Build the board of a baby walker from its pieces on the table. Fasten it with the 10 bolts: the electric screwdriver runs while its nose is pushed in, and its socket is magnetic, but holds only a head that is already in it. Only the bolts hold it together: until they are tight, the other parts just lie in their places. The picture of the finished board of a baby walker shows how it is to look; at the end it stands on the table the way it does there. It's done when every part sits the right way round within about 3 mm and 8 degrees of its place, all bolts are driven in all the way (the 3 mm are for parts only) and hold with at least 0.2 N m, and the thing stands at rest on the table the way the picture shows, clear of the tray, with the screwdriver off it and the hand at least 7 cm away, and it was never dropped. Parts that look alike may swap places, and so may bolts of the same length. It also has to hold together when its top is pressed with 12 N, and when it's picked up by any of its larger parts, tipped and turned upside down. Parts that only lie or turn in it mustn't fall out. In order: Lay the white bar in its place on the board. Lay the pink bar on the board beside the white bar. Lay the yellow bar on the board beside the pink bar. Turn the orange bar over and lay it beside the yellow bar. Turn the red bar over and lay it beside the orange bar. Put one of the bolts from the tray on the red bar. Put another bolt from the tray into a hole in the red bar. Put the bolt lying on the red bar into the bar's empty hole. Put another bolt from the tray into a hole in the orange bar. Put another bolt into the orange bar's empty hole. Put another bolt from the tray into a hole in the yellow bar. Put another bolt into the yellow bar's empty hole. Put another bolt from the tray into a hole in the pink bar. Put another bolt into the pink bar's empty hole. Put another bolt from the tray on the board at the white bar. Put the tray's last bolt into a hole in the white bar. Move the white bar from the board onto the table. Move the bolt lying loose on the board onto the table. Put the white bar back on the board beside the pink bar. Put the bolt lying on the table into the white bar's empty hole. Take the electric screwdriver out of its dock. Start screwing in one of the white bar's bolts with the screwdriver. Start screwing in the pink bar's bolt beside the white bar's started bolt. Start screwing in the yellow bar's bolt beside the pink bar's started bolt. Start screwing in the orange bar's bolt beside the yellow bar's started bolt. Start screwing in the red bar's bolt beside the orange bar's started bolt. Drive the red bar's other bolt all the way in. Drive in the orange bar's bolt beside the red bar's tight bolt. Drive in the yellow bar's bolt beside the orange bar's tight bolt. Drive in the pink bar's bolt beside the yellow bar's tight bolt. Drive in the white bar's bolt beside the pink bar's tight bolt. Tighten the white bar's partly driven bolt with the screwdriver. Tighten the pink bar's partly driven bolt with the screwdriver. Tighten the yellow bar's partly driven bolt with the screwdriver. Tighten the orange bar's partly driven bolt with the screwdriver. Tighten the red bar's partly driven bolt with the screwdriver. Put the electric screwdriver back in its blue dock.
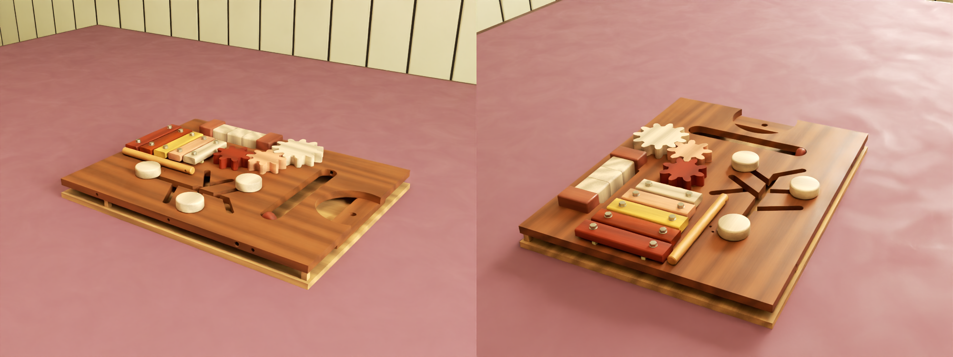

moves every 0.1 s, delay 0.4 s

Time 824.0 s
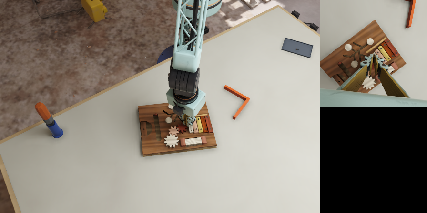C556 R527759410511599511579498439005e529574458

hold
hold
hold
hold
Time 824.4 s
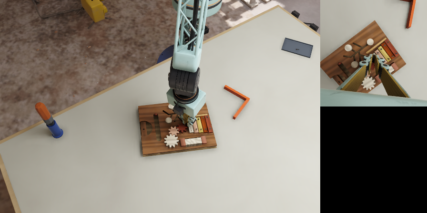C556 R527759410511599511579498439011e529574459

hold
hold
hold
hold
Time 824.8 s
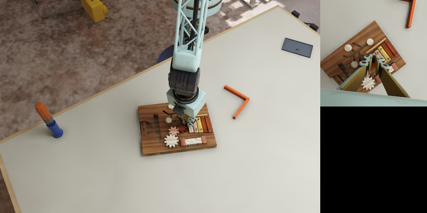C556 R528759410511599511579498439011e529574458

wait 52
R500496501
R502488502
R510483508500502500539
R523485518501505499500
R533492526502509499500
R536497529502514498500
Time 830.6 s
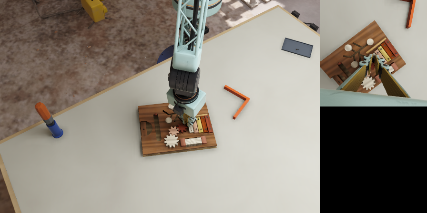C556 R528759410511599511579498439011e529574459

R534500527503518497500
R530500523504519496500
R526500519505519496500
R523500518505519496500
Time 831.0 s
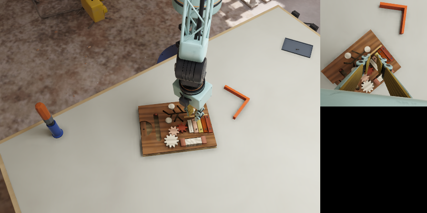C556 R536753417512599511575498434033e533566461

R521500517504519495500
R521500516505519495500
R521500516505519495500
R520500516506519496500
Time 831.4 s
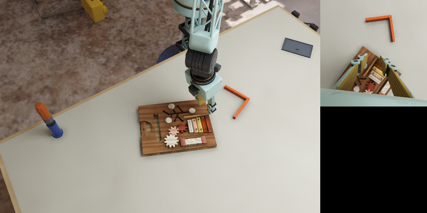C556 R548753427518598511555499417050e538562463

R520500518506518496500
R520500517506518496500
R520500518506518495500
R520500517506518495500
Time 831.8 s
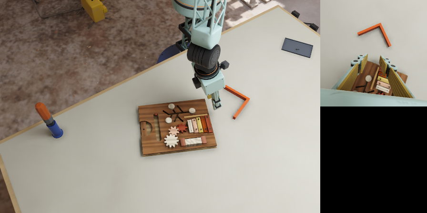C556 R557753433525596510531502405050e539561463

R520500517507518495500
R521501517508518496500
R521501516508518496500
R521501516508518496500
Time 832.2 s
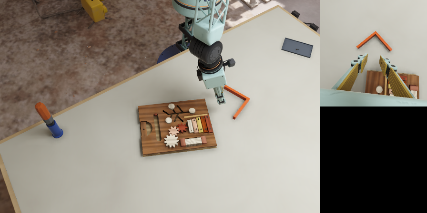C556 R565753441532594510505509401050e541560463

R520499517508517495500
R520499517508517495500
R520500517508517495500
R521501517509517496500
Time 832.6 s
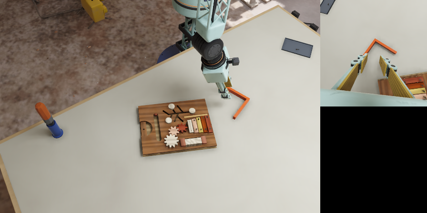C556 R574754448539592510480519404050e542561463

R522502517510516496500
R522502517510516495500
R521501517510516495500
R520500517510516495500
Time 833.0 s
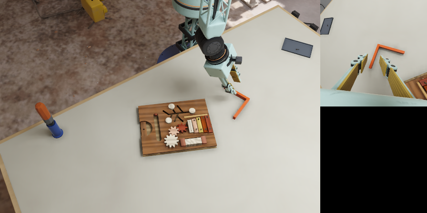C556 R582753455546588509458530415050e544562462

R520499518510516495500
R520501517511516496500
R520501517511516496500
R521502516511515495500
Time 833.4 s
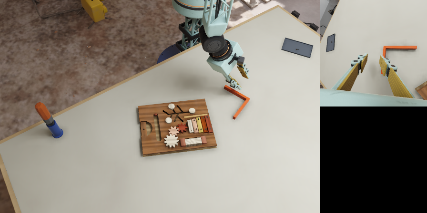C556 R591754462552585508441543432050e547565461

R521501517512515495500
R520500516512515495500
R520500517512515495500
R520500518512514495500
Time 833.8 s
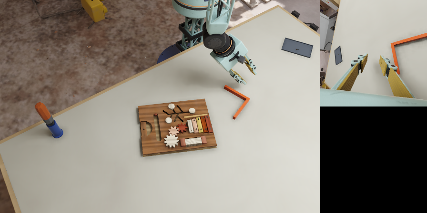C556 R599754468558581508430555455050e550568459

R521501518513514495500
R521501517513514495500
R520501517513514495500
R520501517513513495500
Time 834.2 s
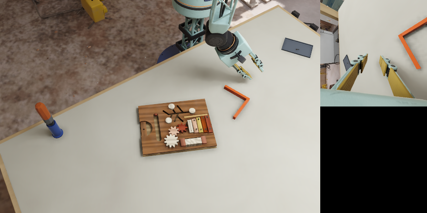C556 R608755475564576507426564481050e553573457

R520501518513513495500
R520500517513513495500
R521500517514513494500
R522500517515512494500
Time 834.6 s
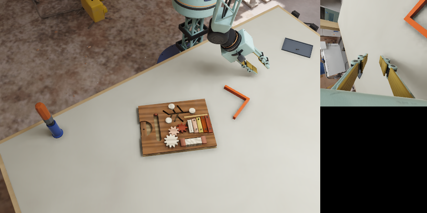C556 R615755481569572506428569505050e558579455

R522501517514512494500
R521501517514512495500
R520501517515512495500
R520501517515511494500
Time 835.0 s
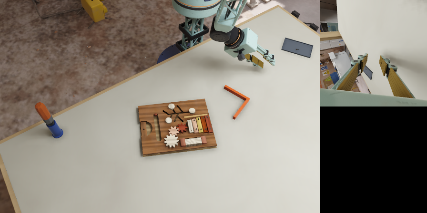C556 R625756489575566505437569535050e564586453

R520502517515511494500
R520500517515511494500
R520499517516511495500
R520500516516510495500
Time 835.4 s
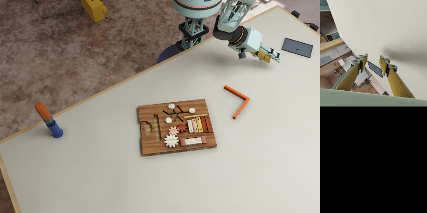C556 R633756497580560505449563559050e571594451

R520501517516510494500
R521502517516510494500
R521502518516510494500
R522502519516509494500
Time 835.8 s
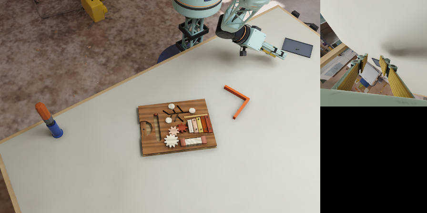C556 R642756503584554504464550578050e579604450

R524503520516509494500
R527503522516509494500
R531504525515508495500
R534506527514507495500
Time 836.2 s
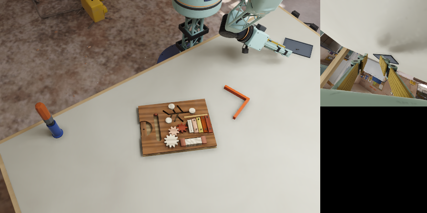C556 R651757510588547504479532592050e590614450

R534510526510505496500
R527515521506504497500
R517517514
R507516507
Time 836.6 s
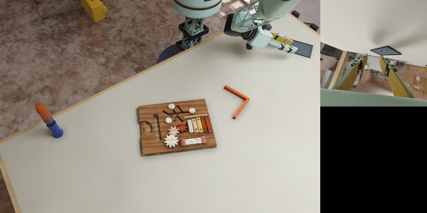C556 R662758519591541503492511599050e607625454

R501512502500501499500
hold
R500502500500500500500
hold
